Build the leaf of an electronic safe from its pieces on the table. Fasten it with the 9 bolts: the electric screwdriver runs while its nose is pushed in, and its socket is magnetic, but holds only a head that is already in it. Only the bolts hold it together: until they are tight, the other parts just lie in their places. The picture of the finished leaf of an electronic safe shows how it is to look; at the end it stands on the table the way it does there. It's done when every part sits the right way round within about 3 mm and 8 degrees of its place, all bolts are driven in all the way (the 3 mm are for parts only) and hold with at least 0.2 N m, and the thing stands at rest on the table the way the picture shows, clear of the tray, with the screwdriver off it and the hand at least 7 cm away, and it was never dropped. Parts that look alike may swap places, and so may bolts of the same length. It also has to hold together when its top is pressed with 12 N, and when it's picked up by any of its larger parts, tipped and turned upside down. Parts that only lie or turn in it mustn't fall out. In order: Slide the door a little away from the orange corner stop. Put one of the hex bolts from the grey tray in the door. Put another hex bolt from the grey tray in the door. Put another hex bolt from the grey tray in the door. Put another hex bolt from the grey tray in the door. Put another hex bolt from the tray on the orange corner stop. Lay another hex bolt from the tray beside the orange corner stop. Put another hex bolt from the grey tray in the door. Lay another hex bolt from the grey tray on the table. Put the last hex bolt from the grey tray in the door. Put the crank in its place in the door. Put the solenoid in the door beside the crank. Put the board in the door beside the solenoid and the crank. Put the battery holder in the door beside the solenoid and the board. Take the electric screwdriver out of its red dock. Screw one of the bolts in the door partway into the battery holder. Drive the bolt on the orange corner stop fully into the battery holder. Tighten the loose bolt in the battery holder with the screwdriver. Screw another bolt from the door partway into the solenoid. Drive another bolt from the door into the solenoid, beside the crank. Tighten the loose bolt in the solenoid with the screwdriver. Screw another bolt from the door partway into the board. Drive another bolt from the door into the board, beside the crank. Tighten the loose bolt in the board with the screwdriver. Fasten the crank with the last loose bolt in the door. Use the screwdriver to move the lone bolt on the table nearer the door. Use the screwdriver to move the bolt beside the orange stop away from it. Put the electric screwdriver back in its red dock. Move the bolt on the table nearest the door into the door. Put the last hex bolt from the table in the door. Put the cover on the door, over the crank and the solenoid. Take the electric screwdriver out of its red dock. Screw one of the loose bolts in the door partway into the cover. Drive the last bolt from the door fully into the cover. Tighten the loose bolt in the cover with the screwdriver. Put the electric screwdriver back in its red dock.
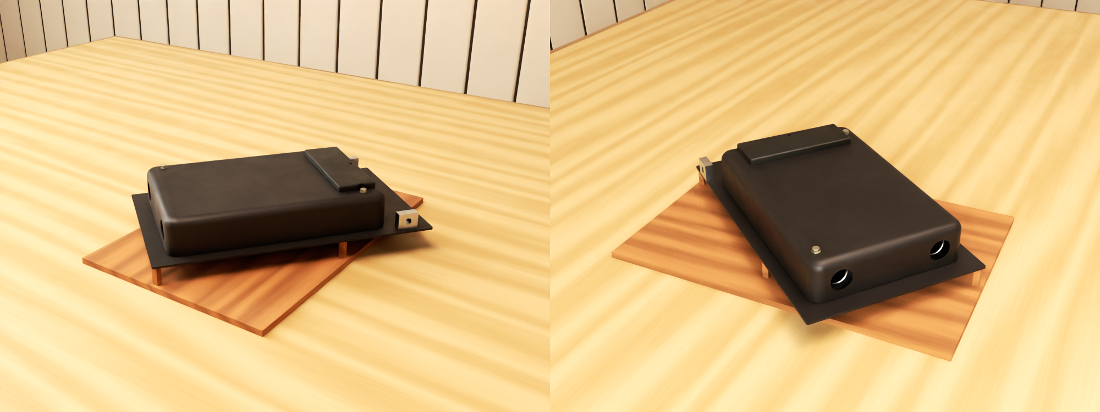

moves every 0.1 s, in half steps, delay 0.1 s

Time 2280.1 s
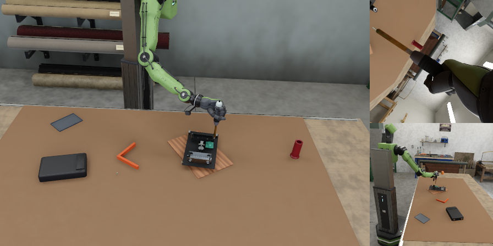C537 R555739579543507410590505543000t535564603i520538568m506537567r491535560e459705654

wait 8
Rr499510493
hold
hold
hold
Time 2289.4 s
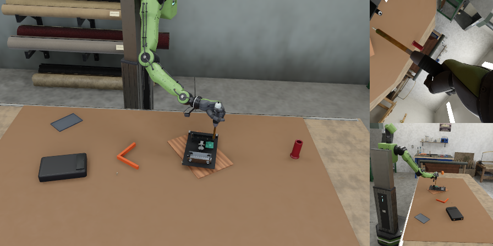C537 R554742579544506410590504544000t535564603i520538567m505537567r490535560e461706655

R498510504502500501500
R497508503
R497506501r500510493
hold
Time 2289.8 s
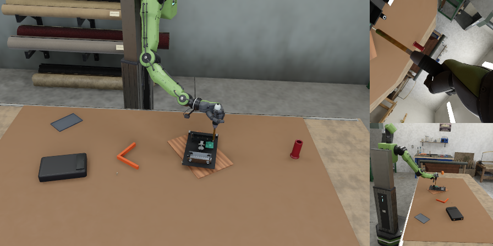C537 R553744579543506410590504544000t535564603i520538567m505537567r490535560e462706655

Ri501507491m500510492
hold
hold
hold
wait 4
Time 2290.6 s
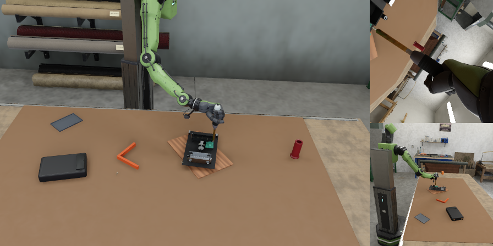C537 R553744579543506410590504544000t535564603i520538567m505537567r491535560e462706655

hold
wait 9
Ri501507491
hold
hold
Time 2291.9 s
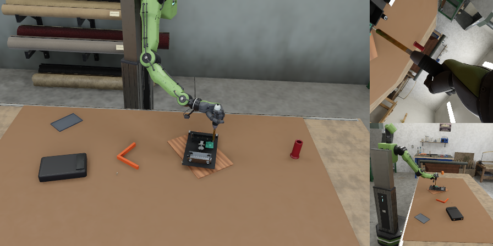C537 R553744579543506410590504544000t535564603i520538567m505537567r491535560e462706655

hold
hold
Rm500510492
hold
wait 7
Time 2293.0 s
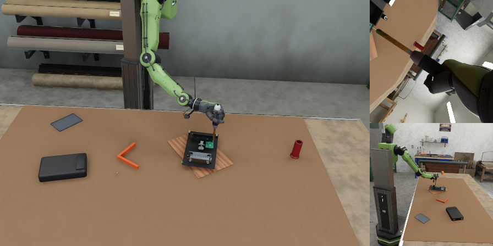C537 R553744579543506410590504544000t535564603i520538567m505537567r491535560e462706655

hold
hold
hold
hold
Ri501507490
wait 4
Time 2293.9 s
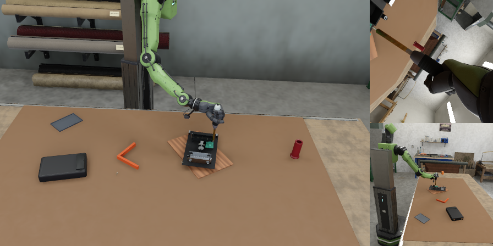C537 R553744579543506410590504544000t535564603i520538567m506537567r491535560e462706655

hold
Rr498510493
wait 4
Rr500510493
hold
hold
hold
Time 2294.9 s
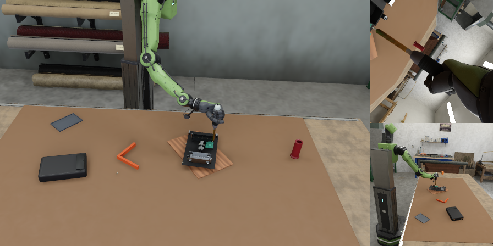C537 R553744579543506410590504544000t535564603i520538567m505537567r491535561e462706655

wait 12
Ri500507490
hold
hold
Rr499509492
hold
hold
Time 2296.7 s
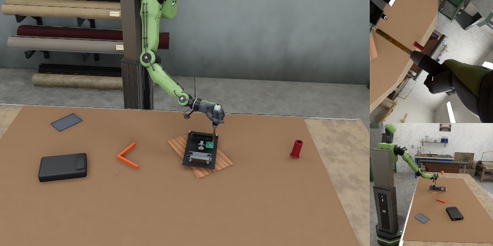C537 R553744579543506410590504544000t535564603i520538567m505537567r491535560e462706655

hold
hold
hold
Ri501507490
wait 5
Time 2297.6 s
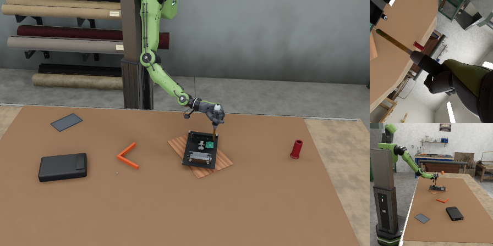C537 R553744579543506410590504544000t535564603i520538567m505537567r490535560e462706655

Rm500509492
Rr499510493
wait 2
R499500502
R499502502
R500506504502500501500
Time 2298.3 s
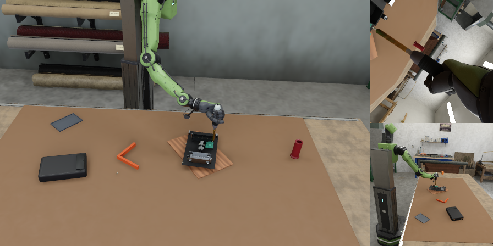C537 R553744579543506410590504543000t535564603i520538567m506537567r490535560e462706655

R500506504
Ri501507491
hold
hold
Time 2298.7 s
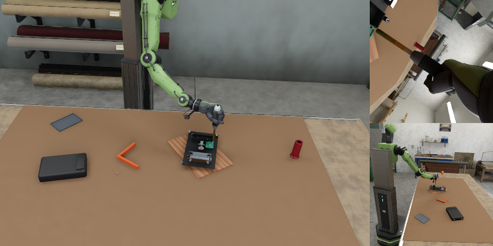C537 R553746580543506410590504543000t535564603i520538567m506537567r490535560e462707656

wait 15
R500500500
hold
R499500502
hold
hold
hold
hold
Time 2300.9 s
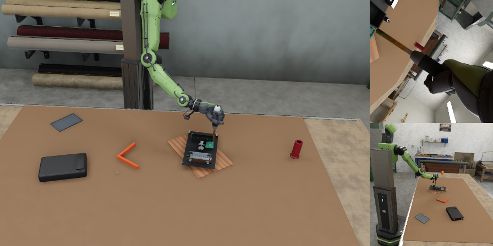C537 R553746580543506410590504543000t535564603i520538567m506537567r490535560e463707656

hold
hold
hold
hold
hold
hold
Ri501507490
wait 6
R498500499
R498500499500500500500
hold
hold
hold
R499500502
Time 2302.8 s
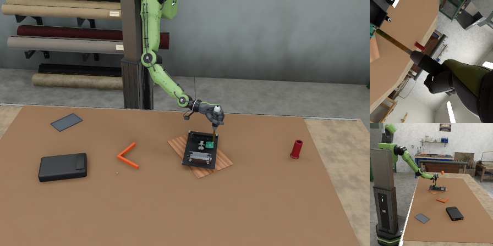C537 R553746579543506410590504543000t535564603i520538567m506537567r490535560e463707656

hold
R501500503
hold
R501502503502500501500
Ri500507490
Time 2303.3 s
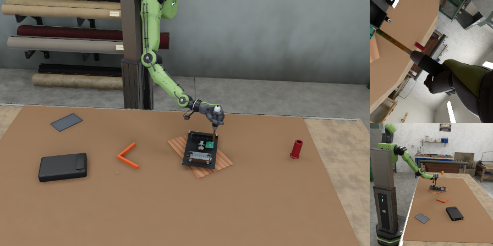C537 R553747579543506410590504543000t535564603i520538567m506537567r490535560e463707656

hold
hold
Rm499509492
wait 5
Ri501507491m500509492
hold
hold
hold
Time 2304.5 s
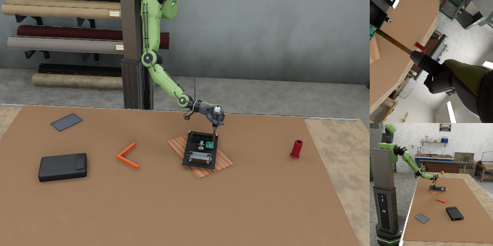C537 R553747579543506410590504543000t535564603i520538567m505537567r490535561e464707656

hold
Rm501509492
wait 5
R497500501
hold
R499500502m499509492
hold
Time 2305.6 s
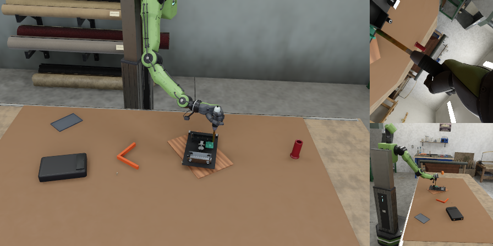C537 R553747579542506410590504543000t535564603i520538567m506537567r490535561e464707656

R499500502
hold
hold
hold
hold
Ri501507490
hold
hold
Rm500509492
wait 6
Rm501509492
hold
hold
hold
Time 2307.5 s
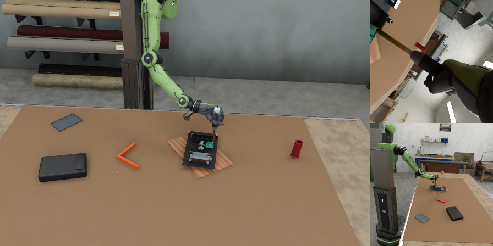C537 R553747579542506410590504543000t535564603i520538567m506537567r490535561e464707656

hold
R502500501
Rm500509492
R502500505
R500498504501500503500
R497500501m499509492
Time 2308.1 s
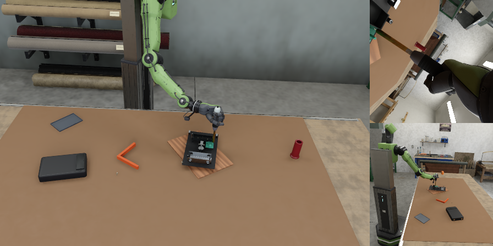C537 R554748579542506410590503543000t535564603i520538567m506537567r490535561e464707657

hold
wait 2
R501498503
hold
R499500502
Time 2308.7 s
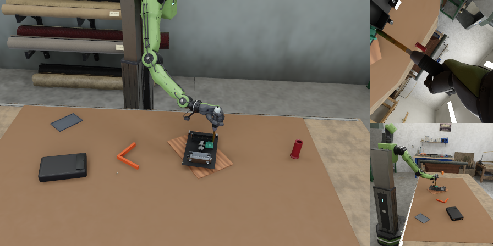C537 R553748579542506409591504542000t535564603i520538567m505537567r490535561e464707657

R499500502
R501500503
hold
R500502500
Rr500509492
R498502499500500500500
R499504497
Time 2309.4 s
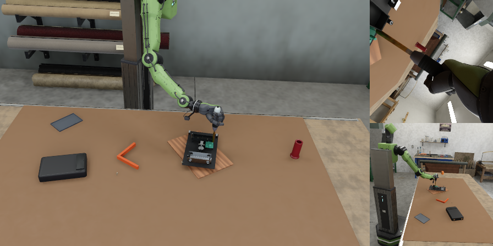C537 R553748580542506409591504542000t535564603i520538567m505537567r491535560e464707657

R500506496500502500500i501507491m501510492
R502506495
R500506496
R500508496
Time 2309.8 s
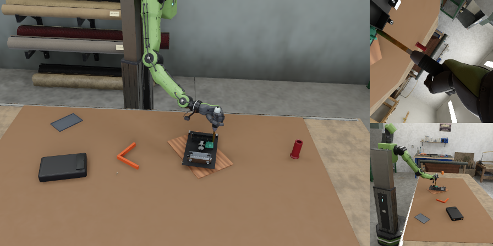C537 R553748579541507409591504541000t535564603i520538567m506537567r491535560e465707657

hold
Rr499510493
Rm499510492
R501508498
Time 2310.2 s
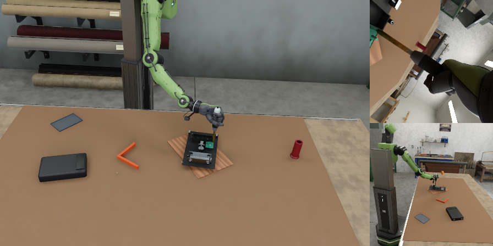C537 R553748579541507409591504541000t535564603i520538567m506537567r491535560e465707657

R499508497
R499508497
hold
R501508498
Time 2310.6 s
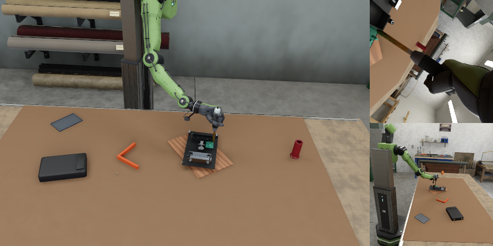C537 R553749579541507409591504541000t535564603i520538567m505537567r491535561e466707657

hold
Rr499509493
R499508497
hold
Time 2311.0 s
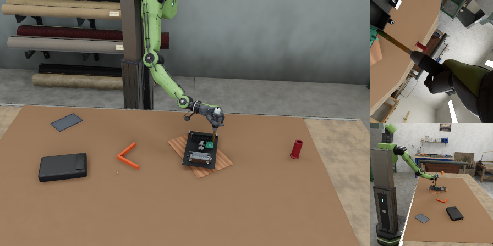C537 R553749579541507409591504541000t535564603i520538567m505537567r491535561e466707657

R500508500
R501508498
hold
R499508497m501509492
